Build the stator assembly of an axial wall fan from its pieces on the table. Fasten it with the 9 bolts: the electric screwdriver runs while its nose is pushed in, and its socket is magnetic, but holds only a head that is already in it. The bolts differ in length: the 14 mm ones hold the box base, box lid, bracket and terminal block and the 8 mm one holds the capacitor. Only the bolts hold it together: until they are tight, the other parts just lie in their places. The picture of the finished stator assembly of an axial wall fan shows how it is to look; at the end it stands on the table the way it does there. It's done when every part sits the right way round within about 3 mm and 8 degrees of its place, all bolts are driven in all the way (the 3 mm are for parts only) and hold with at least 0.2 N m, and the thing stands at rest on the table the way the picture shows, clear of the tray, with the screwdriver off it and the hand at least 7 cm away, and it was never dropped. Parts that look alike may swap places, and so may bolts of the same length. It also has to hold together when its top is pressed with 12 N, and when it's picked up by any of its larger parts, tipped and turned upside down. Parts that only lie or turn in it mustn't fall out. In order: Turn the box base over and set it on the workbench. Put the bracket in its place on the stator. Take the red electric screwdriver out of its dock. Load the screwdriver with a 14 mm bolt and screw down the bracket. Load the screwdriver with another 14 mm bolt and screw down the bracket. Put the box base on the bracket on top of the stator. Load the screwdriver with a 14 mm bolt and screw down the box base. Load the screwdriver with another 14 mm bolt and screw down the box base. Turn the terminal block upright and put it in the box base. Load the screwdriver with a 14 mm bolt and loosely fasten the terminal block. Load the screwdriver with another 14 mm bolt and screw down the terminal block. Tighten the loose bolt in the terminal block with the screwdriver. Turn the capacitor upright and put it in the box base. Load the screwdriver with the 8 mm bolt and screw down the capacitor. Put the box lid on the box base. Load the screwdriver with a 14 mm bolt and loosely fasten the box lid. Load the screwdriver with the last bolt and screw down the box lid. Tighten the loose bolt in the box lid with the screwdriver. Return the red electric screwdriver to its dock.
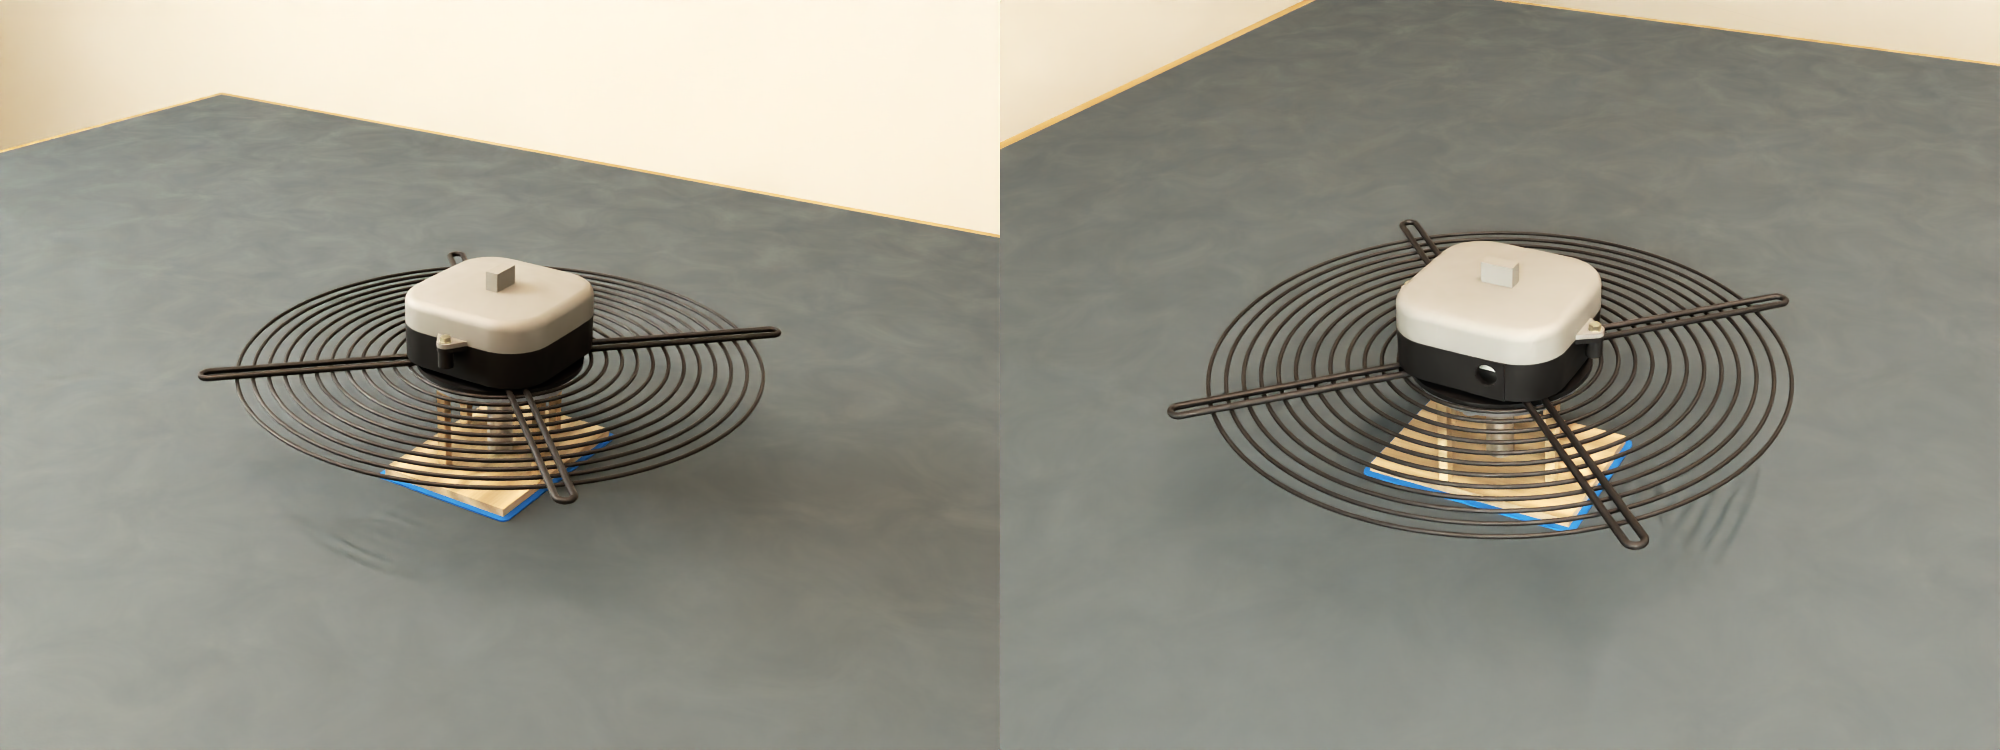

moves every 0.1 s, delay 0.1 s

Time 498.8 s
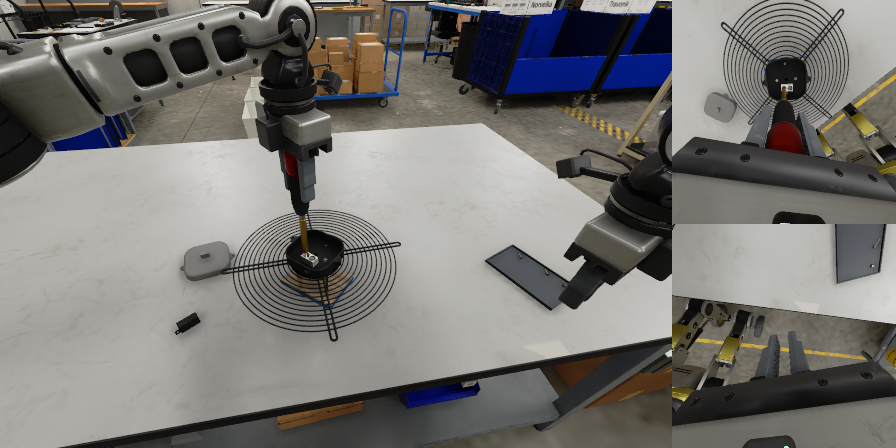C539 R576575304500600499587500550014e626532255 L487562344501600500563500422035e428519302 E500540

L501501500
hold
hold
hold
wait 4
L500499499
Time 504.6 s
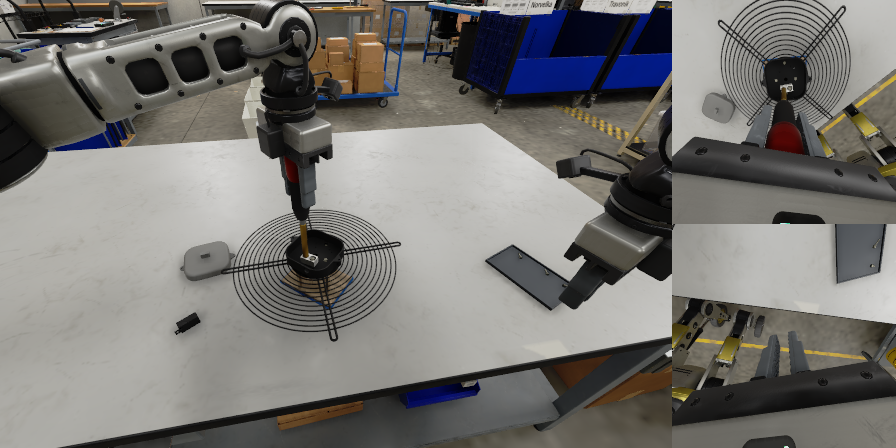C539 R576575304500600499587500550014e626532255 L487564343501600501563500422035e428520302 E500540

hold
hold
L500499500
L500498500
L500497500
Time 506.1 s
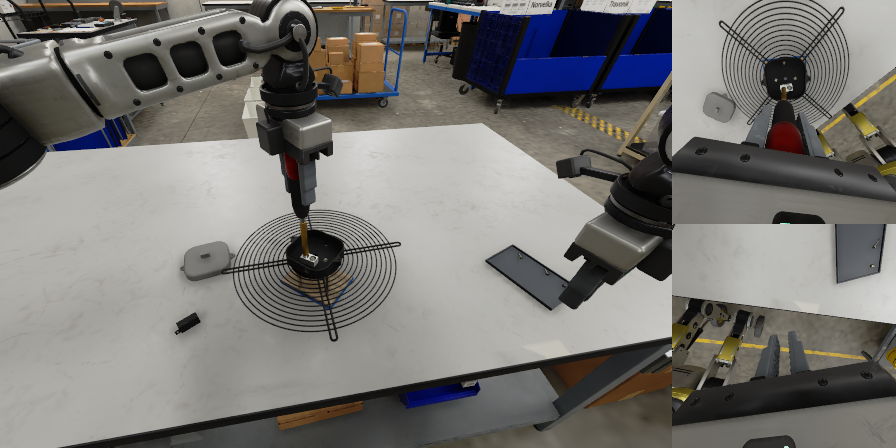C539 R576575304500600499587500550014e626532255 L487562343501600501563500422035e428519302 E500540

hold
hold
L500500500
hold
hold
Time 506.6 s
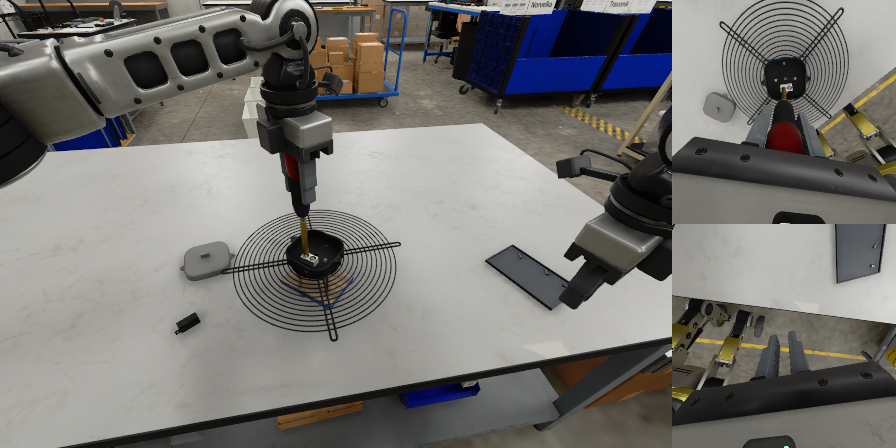C539 R576575304500600499587500550014e626532255 L487562343501600501563500422035e428519302 E500540

hold
L499501500
L498503500
L499503500
L500503500
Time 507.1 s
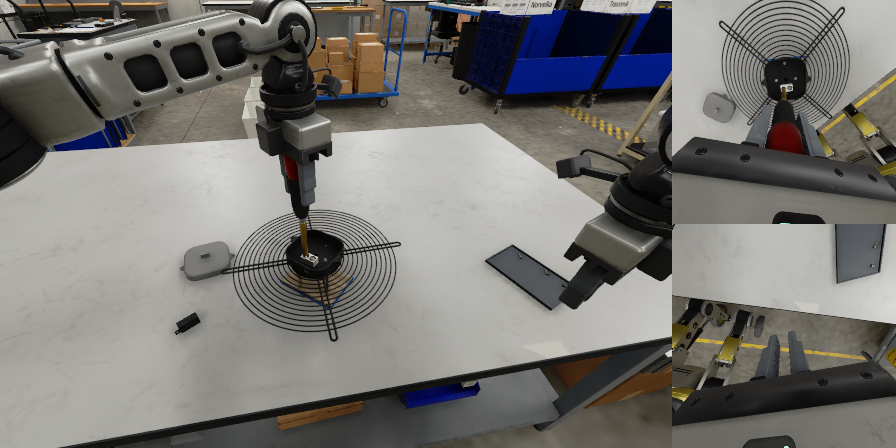C539 R576575304500600499587500550014e626532255 L486563344501600501563500422035e428520302 E500540

hold
L500501500
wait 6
L499500500
L499498500
L499497500
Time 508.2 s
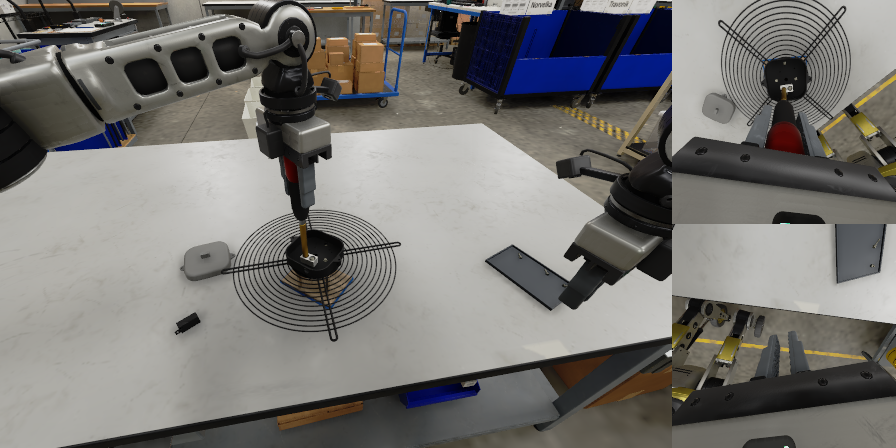C539 R576575304500600499587500550014e626533255 L486564344501600501563500422035e427520302 E500540

hold
L500499501
L500501501
hold
L500501500
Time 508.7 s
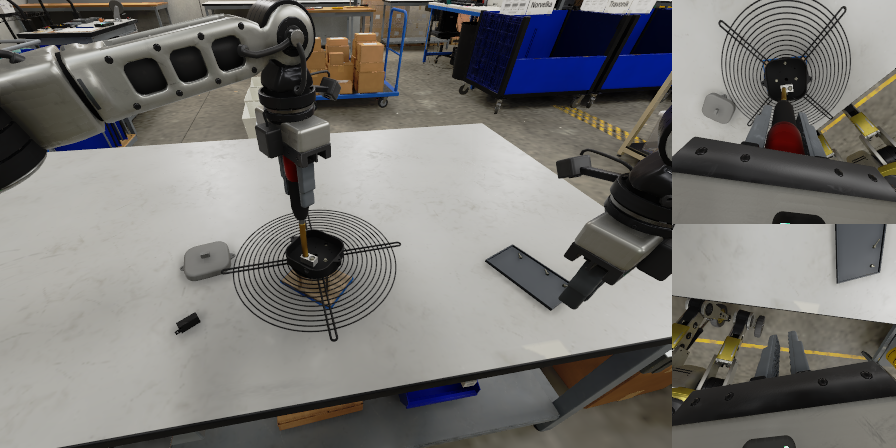C539 R576575304500600499587500550014e626532255 L486564344502600500563499422035e427520302 E500540

hold
hold
hold
hold
hold
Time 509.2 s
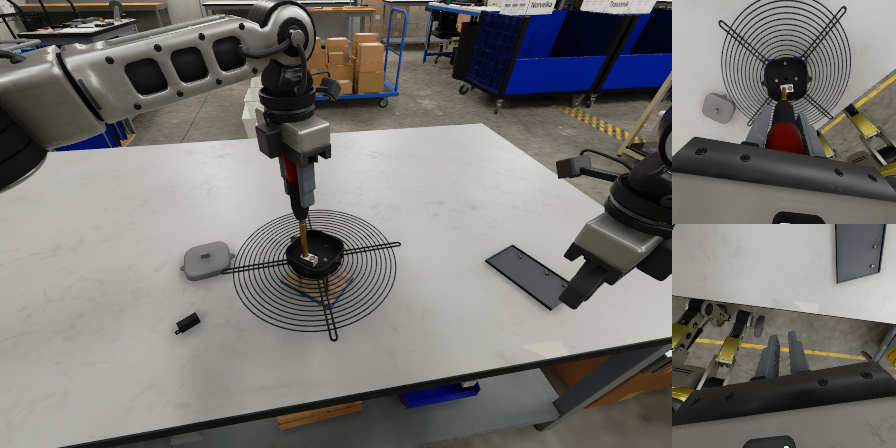C539 R576575304500600499587500550014e626533255 L486564344501600500563499422035e427520302 E500540

hold
hold
L500500500
L500499500
hold
hold
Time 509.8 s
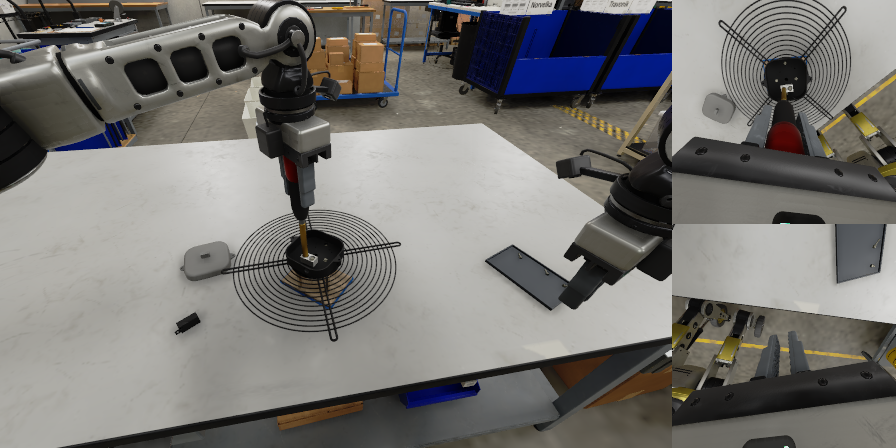C539 R576575304500600499587500550014e626532255 L486564344501600500563499422035e427520302 E500540

hold
L500500500
L500501500
L501501500
hold
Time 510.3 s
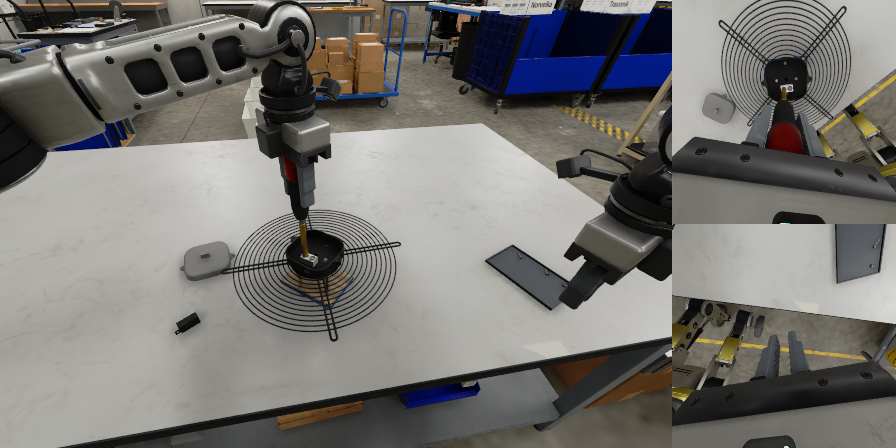C539 R576575304500600499587500550014e626533255 L486564344501600500563500422035e427520302 E500540

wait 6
L500499500
L500498500
L500497500
L500498500
hold
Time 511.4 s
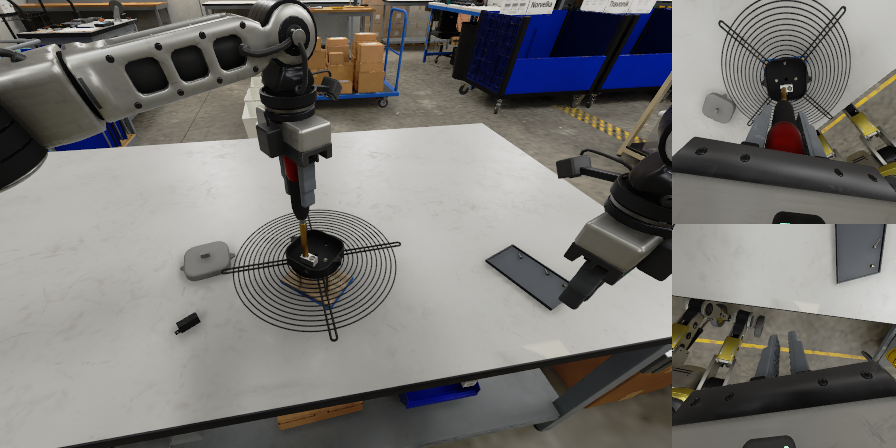C539 R576575304500600499587500550014e626533255 L486564344501600500563500422035e428520302 E500540

L499501500
L499501500
L500501500
hold
hold
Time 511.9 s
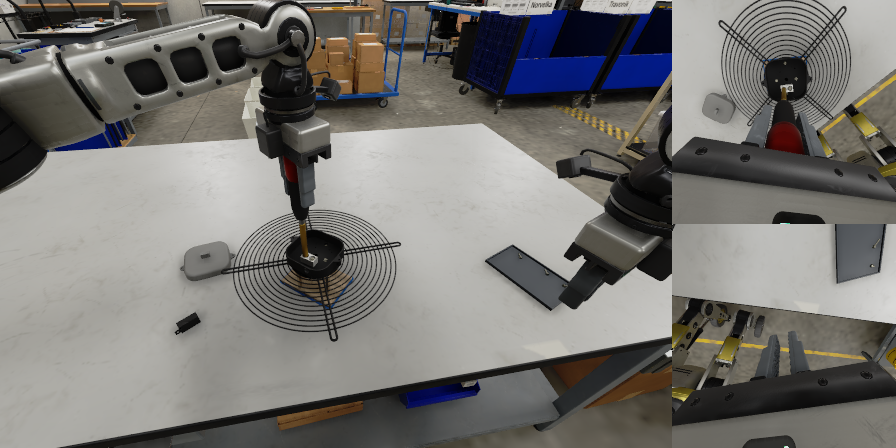C539 R576575304500600499587500550014e626532255 L486564344501600501563500422035e427520302 E500540

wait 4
L500500500
L500498500
hold
L501498500
hold
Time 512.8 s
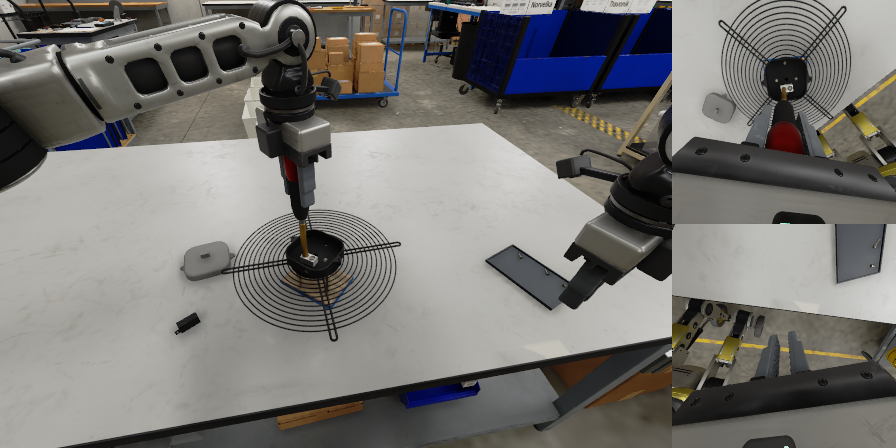C539 R576575304500600499587500550014e626532255 L486564344501600500563500422035e428520302 E500540

L500500500
L500501500
L500501500
L500501500
hold
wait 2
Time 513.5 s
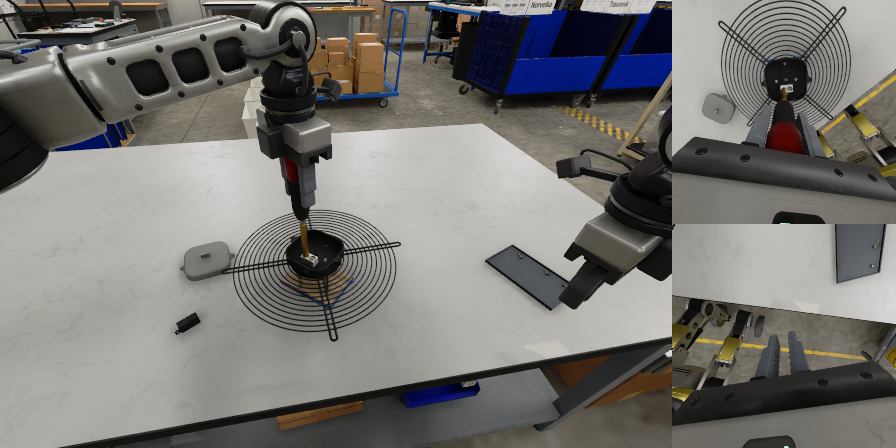C539 R576575304500600499587500550014e626532255 L486564344501600501563500422035e428520302 E500540

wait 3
L500499500
L500498500
L500497500
hold
L500499500
hold
L500501500
L501501501
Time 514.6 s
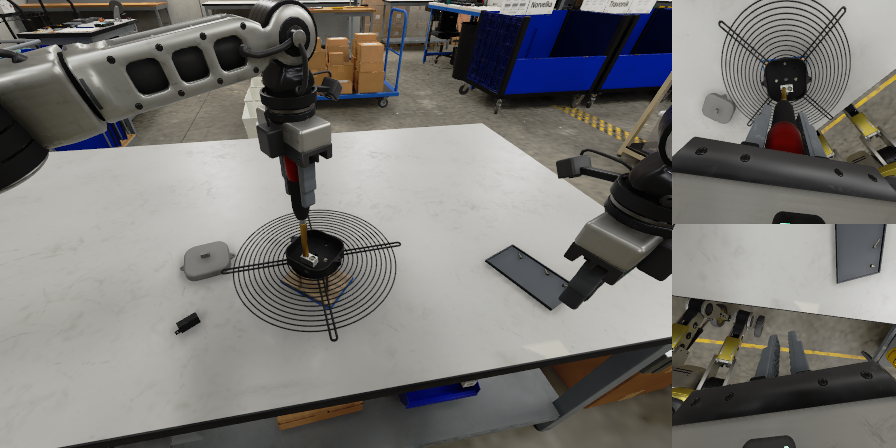C539 R576575304500600499587500550014e626532255 L486564344501600500563500422035e428520302 E500540

hold
hold
L500500500
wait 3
L500499500
L500497500
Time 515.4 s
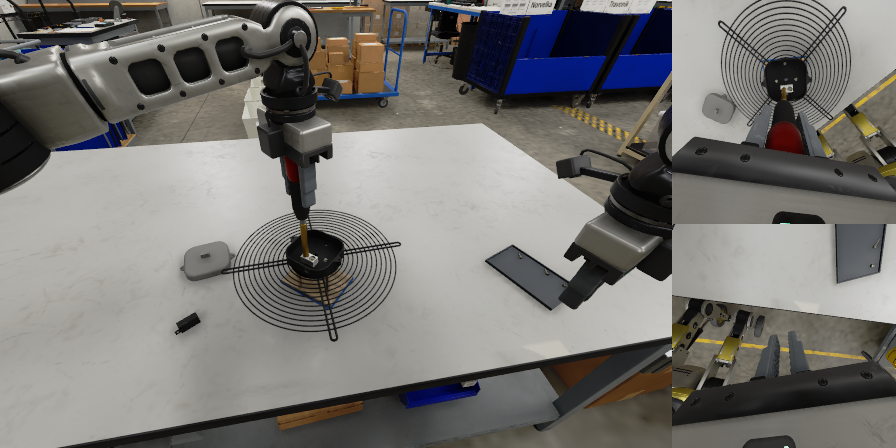C539 R576575304500600499587500550014e626532255 L487564344501600500563500422035e428520302 E500540

hold
hold
hold
L499500500
hold
L499501499
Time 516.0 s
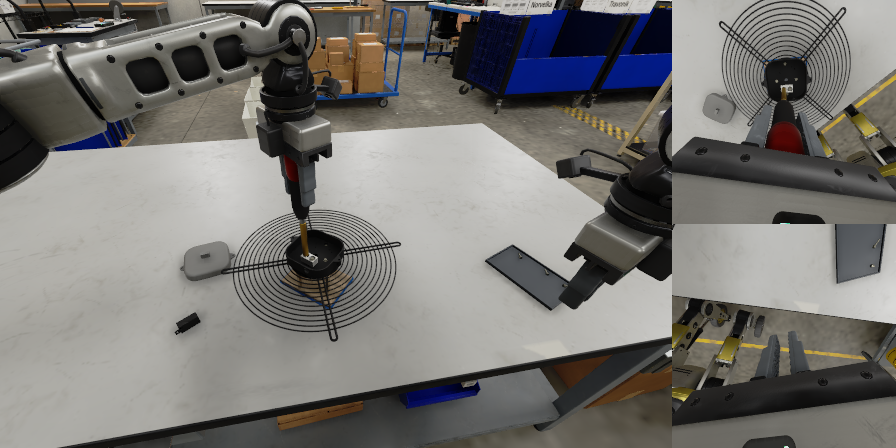C539 R576575304500600499587500550014e626532255 L486564344501600501563500422035e428520302 E500540

hold
L500500500
hold
hold
hold
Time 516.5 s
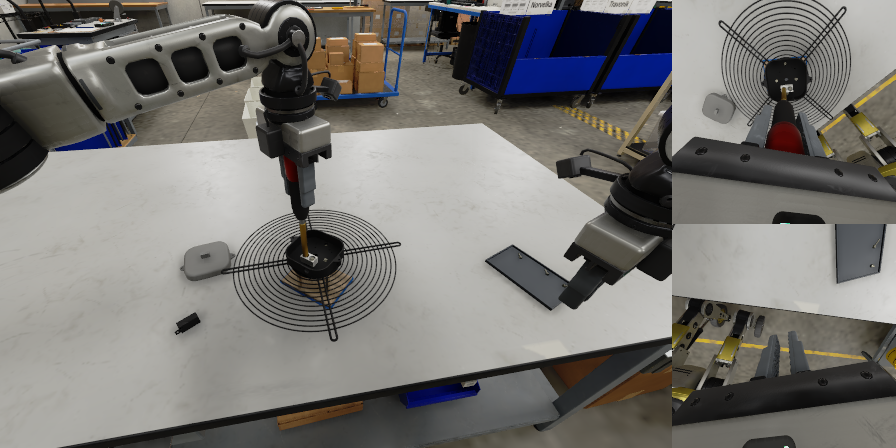C539 R576575304500600499587500550014e626532255 L486564344501600500563500422035e428520302 E500540

hold
hold
L500499500
L500497500
hold
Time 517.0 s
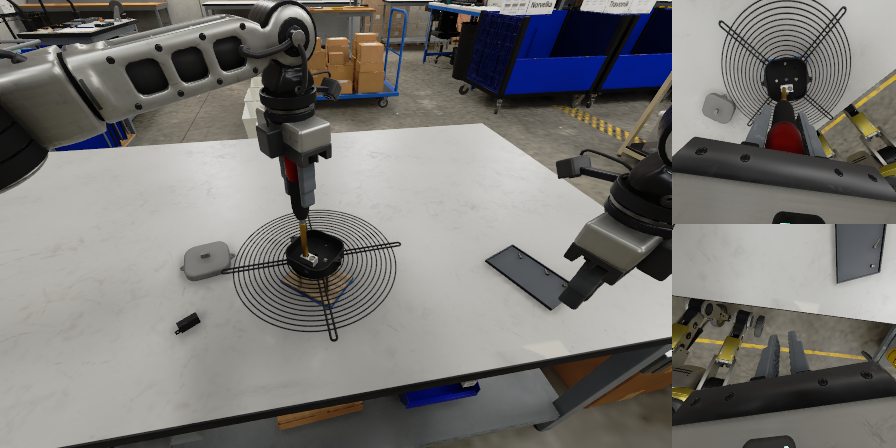C539 R576575304500600499587500550014e626532255 L486564344501600500563500422035e428520302 E500540

L500498500
L500500500
L500501501
L500501501
L500501500
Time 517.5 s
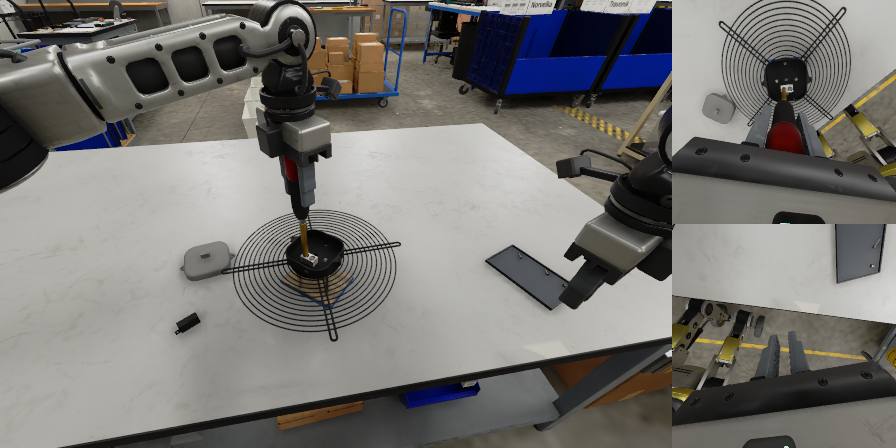C539 R576575304500600499587500550014e626532255 L486564344501600500563499422035e428520302 E500540

hold
hold
hold
hold
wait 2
L500500500
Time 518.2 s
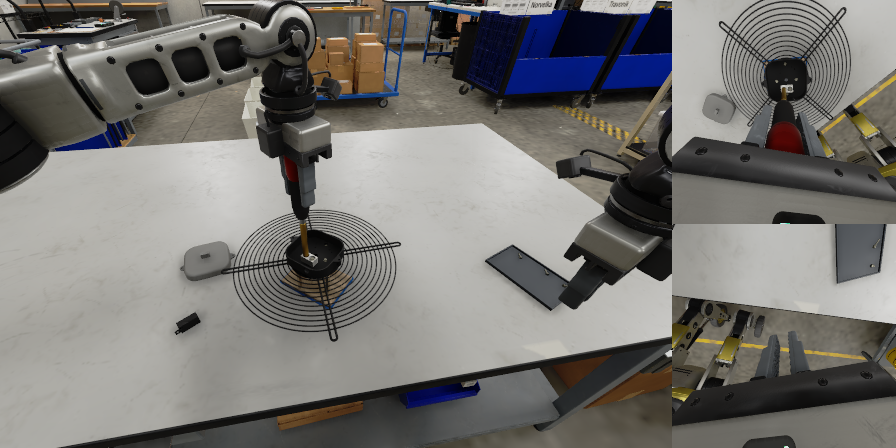C539 R576575304500600499587500550014e626533255 L486564344501600501563500422035e428520302 E500540

L501499500
L501498500
hold
L500498500
L499499500
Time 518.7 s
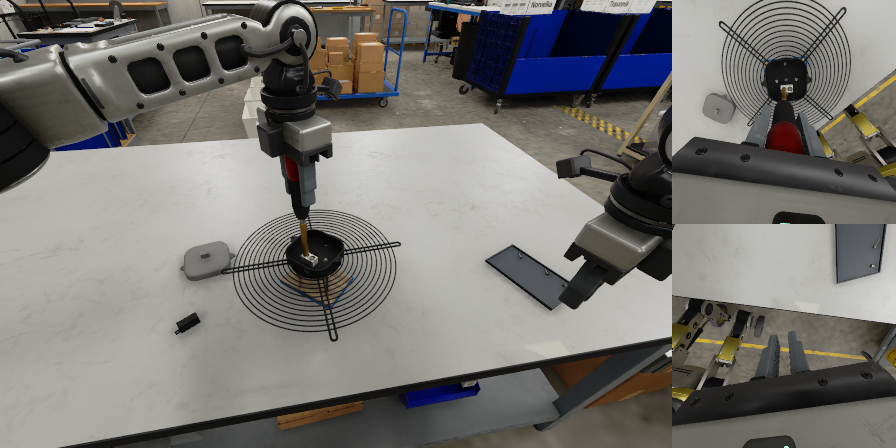C539 R576575304500600499587500550014e626532255 L487564344501600500563500422035e428520302 E500540

L499500501
L500501501
L500501500
hold
hold
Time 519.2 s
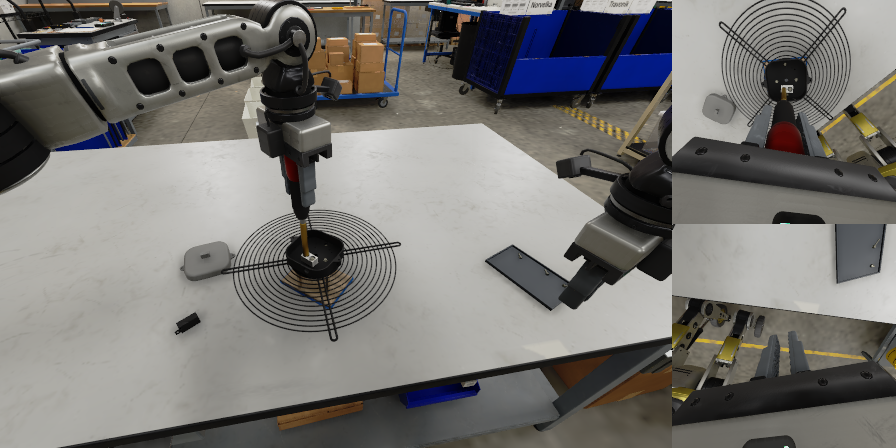C539 R576575304500600499587500550014e626532255 L486564344501600501563500422035e428520302 E500540

hold
hold
hold
hold
hold
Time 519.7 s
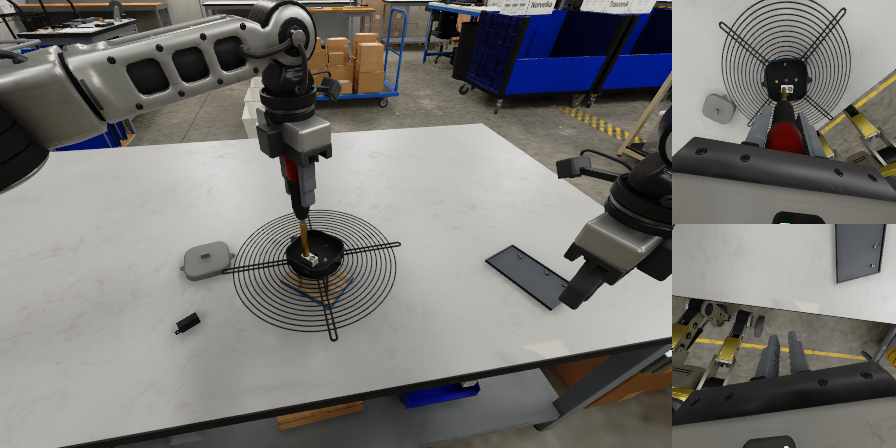C539 R576575304500600499587500550014e626533255 L486564344502600501563499422035e428520302 E500540

L500500500
L500499500
L500498500
hold
L500498500
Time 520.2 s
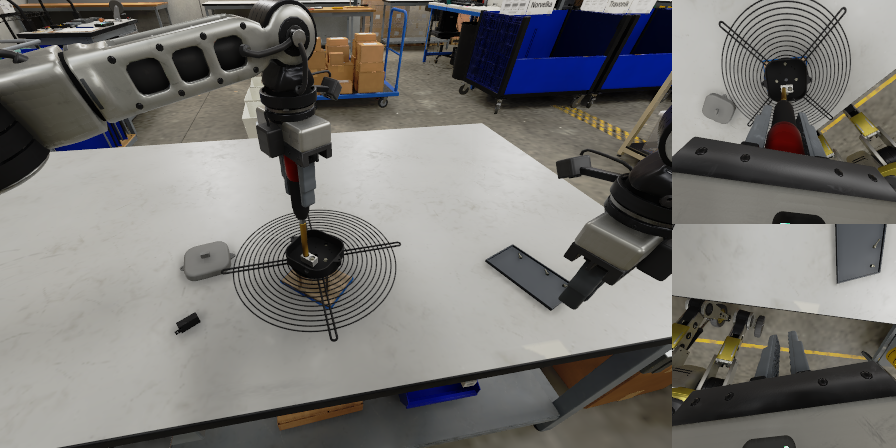C539 R576575304500600499587500550014e626533255 L486564344501600500563499422035e428520302 E500540

L499499500
L499500500
L499501500
hold
hold
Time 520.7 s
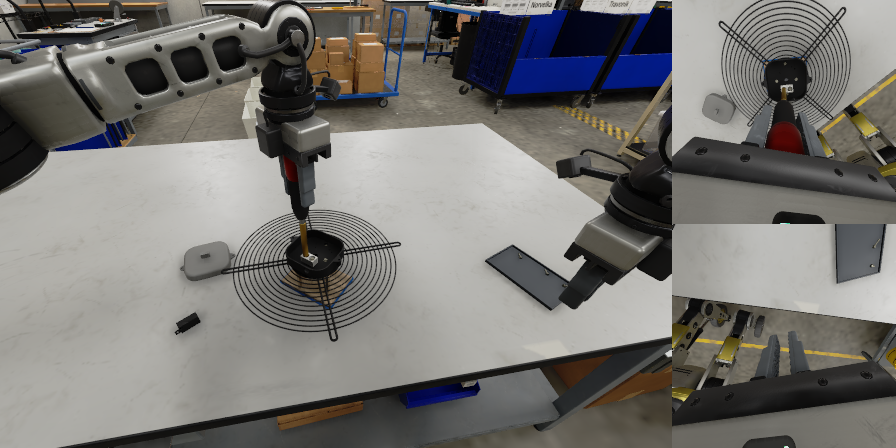C539 R576575304500600499587500550014e626533255 L486564344502600500563499422035e428520302 E500540

hold
hold
hold
hold
hold
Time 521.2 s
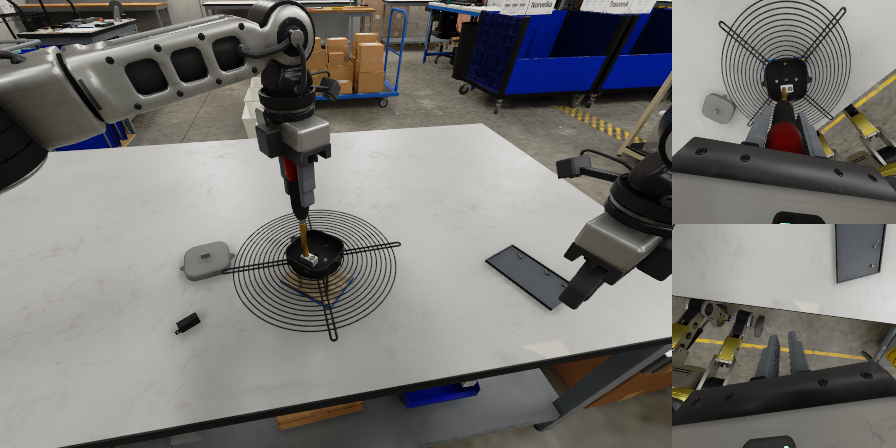C539 R576575304500600499587500550014e626533255 L486564344502600500563499422035e427520302 E500540

hold
hold
L500500500
L500498500
L500498499
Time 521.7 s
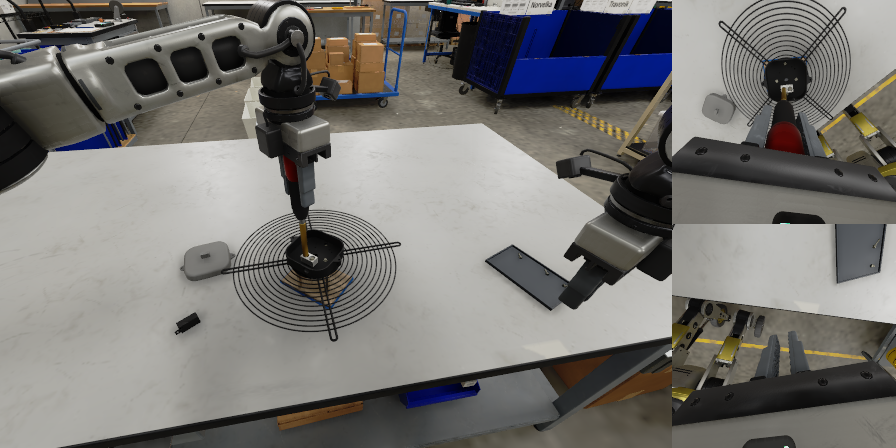C539 R576575304500600499587500550014e626532255 L486564344502600500563499422035e427520302 E500540

hold
L500499499
L501500500
L501501500
hold
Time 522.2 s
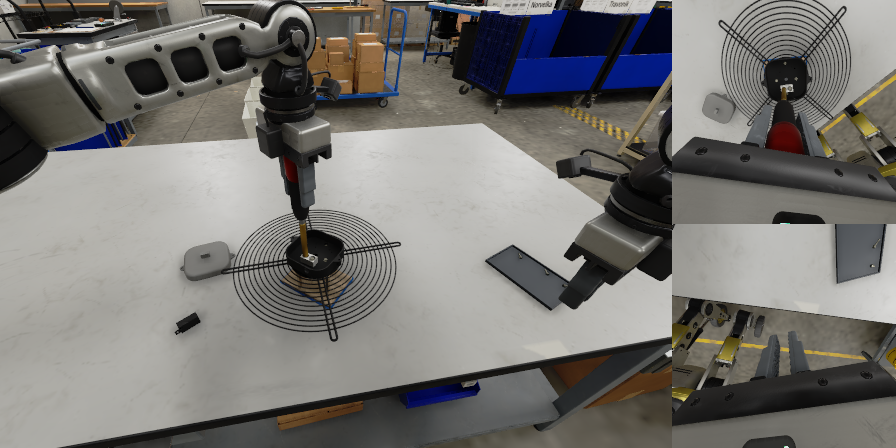C539 R576575304500600499587500550014e626532255 L486564344501600501563500422035e428520302 E500540

hold
hold
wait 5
L500499500
L499498501
L500497501
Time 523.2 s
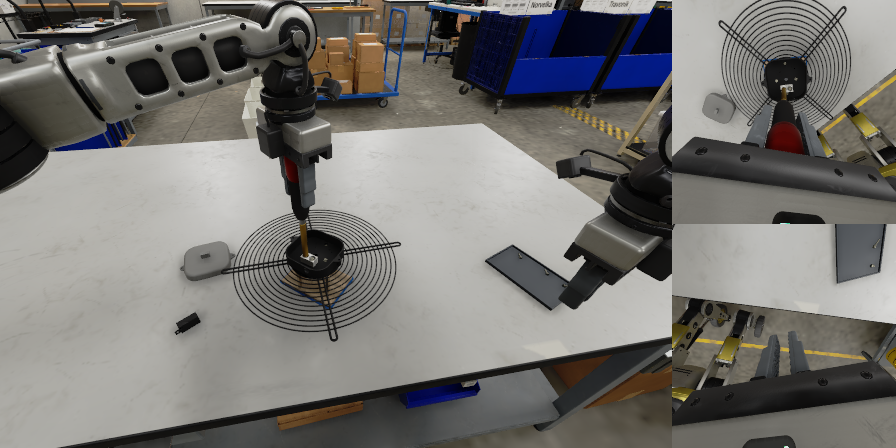C539 R576575304500600499587500550014e626533255 L486564344501600501563500422035e428520302 E500540

hold
L501499500
L501501500
L500502500
L500502499
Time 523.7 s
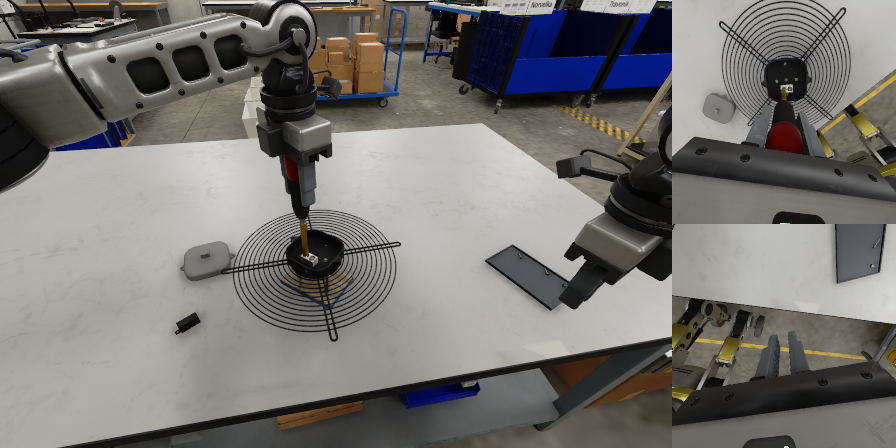C539 R576575304500600499587500550014e626532255 L487564344501600500563500422035e428520302 E500540

hold
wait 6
L500500500
L500498500
hold
L500497500
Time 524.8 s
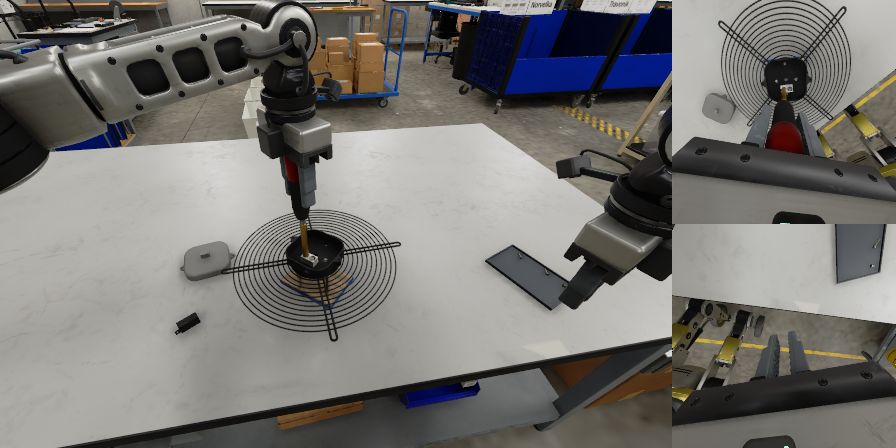C539 R576575304500600499587500550014e626532255 L487564344501600501563500422035e428520302 E500540

L500498499
L500500499
hold
L499501501
hold
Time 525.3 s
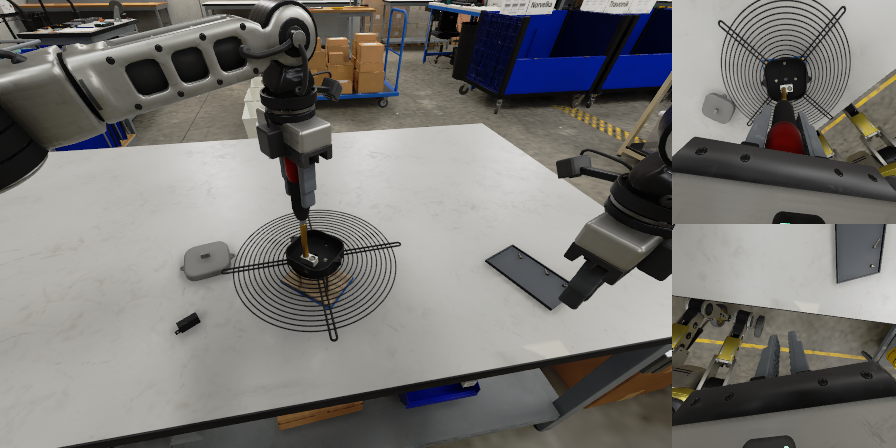C539 R576575304500600499587500550014e626532255 L486564344501600501563500422035e428520302 E500540

hold
L500501500
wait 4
L500500500
L500498500
hold
L499498500
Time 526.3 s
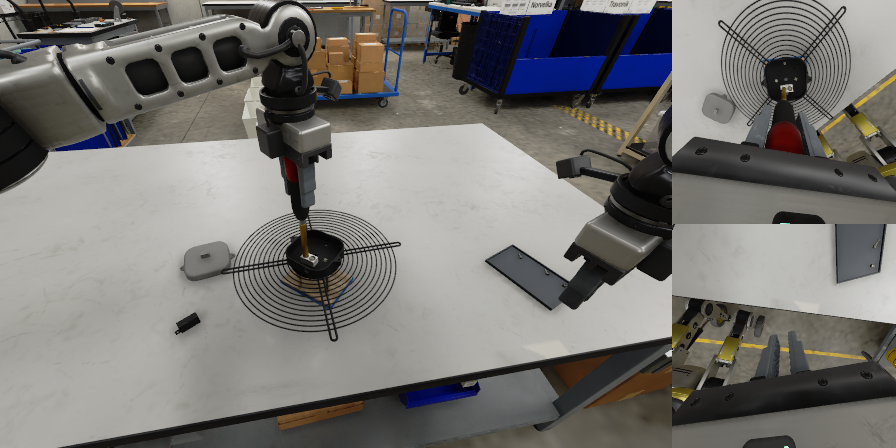C539 R576575304500600499587500550014e626532255 L486564344501600500563500422035e428520302 E500540

hold
L500499501
L500501501
hold
hold
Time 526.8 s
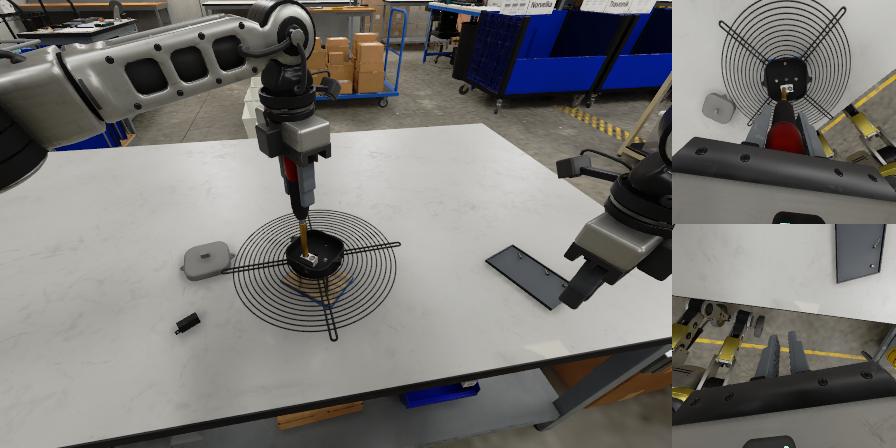C539 R576575304500600499587500550014e626532255 L486564344502600500563499422035e428520302 E500540

L500501500
hold
hold
hold
hold
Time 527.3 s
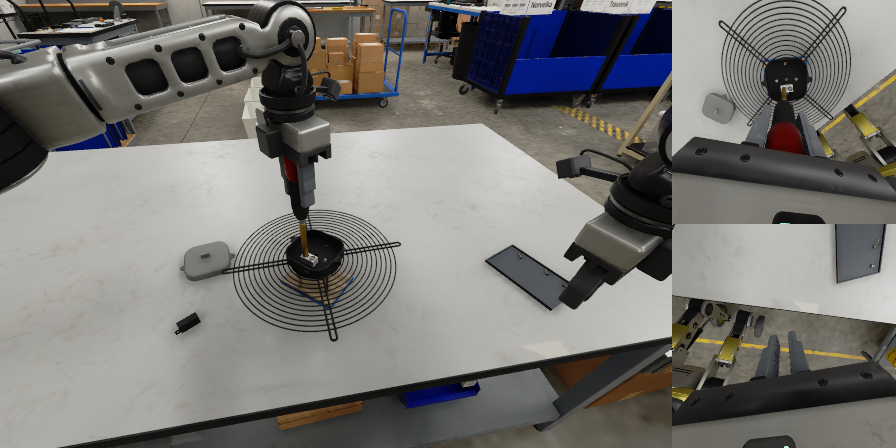C539 R576575304500600499587500550014e626533255 L486564344501600500563499422035e428520302 E500540

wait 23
L500500500
L500497500
L500496500
L500497501
hold
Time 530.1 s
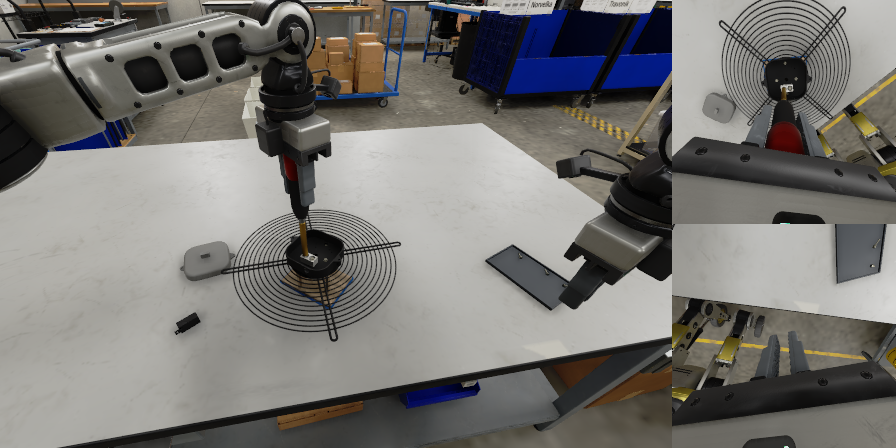C539 R576575304500600499587500550014e626532255 L486563344501600500563499422035e428520302 E500540

hold
hold
hold
hold
hold
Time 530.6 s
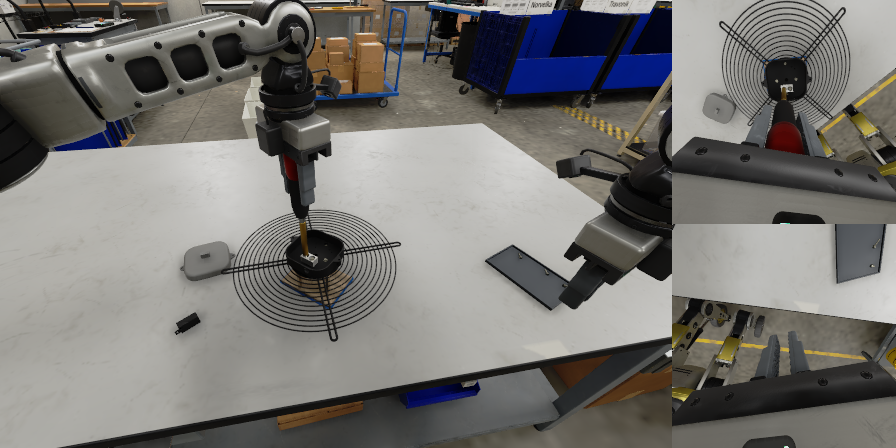C539 R576575304500600499587500550014e626532255 L486563344502600500563499422035e428520302 E500540

hold
hold
L500500499
hold
L500501499
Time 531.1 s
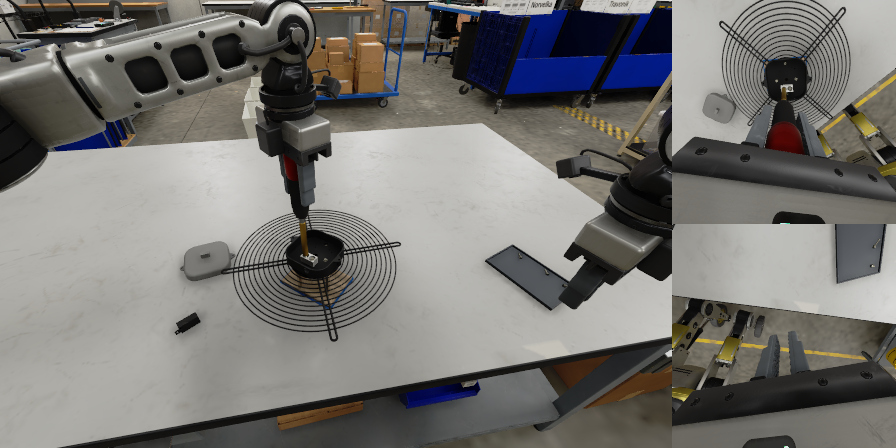C539 R576575304500600499587500550014e626532255 L486563344501600501563500422035e428520302 E500540

L500501499
L500501499
hold
hold
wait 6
L499499500
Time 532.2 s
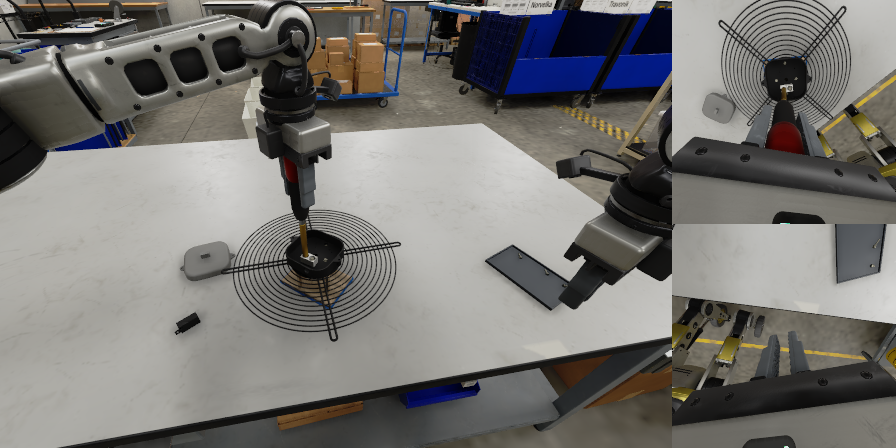C539 R576575304500600499587500550014e626532255 L486564344501600501563500422035e427520302 E500540

L499497500
hold
L500498500
L500500500
L500501500
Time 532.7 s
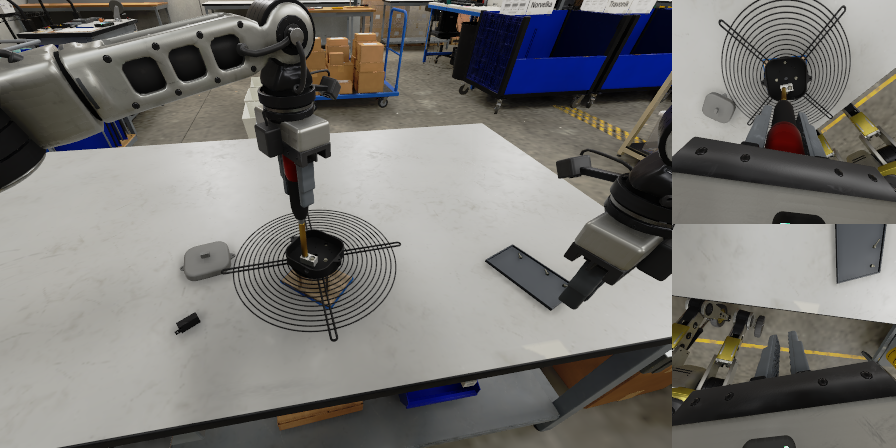C539 R576575304500600499587500550014e626532255 L486563344501600500563499422035e427520302 E500540

hold
L500500501
hold
hold
hold
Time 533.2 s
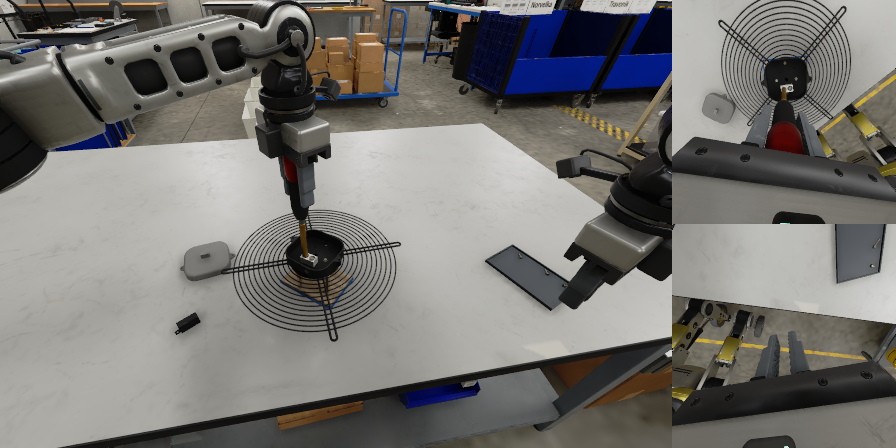C539 R576575304500600499587500550014e626533255 L486564344501600500563499422035e427520302 E500540

hold
hold
hold
hold
L500498500
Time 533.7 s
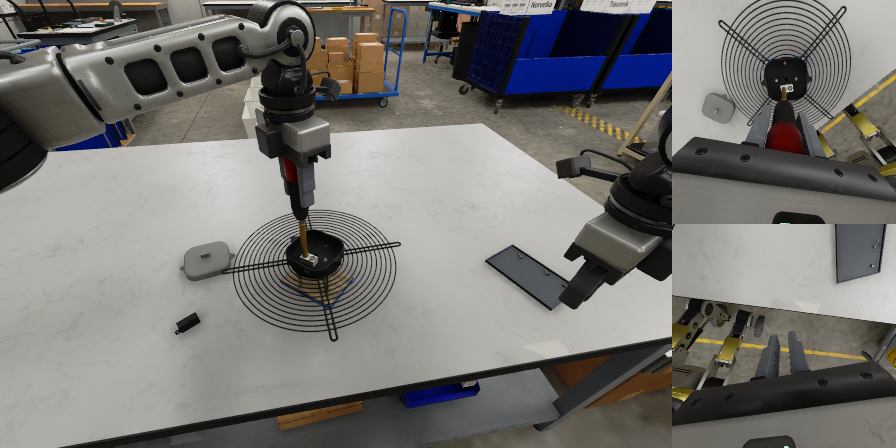C539 R576575304500600499587500550014e626532255 L486564344501600500563499422035e427520302 E500540

L500497500
hold
L501499500
L501500500
L501501500
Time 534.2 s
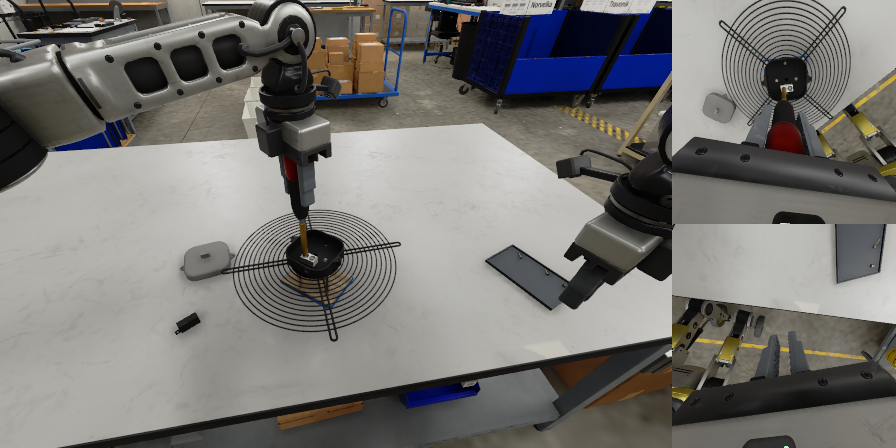C539 R576575304500600499587500550014e626533255 L486564344501600501563500422035e428520302 E500540

hold
L500501500
L500500500
hold
hold
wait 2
